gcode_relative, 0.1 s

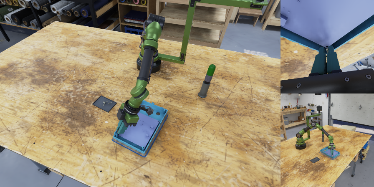R 567 61 815, 33 -31 -89, 70 71 2, 8. Camera 924 304 1481, -65 -26 -72, -36 93 -2

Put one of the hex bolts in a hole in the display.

G91 G1 X-0.1 Y0.0 Z-2.0 A0.1 B-0.3 C0.0 S6.0
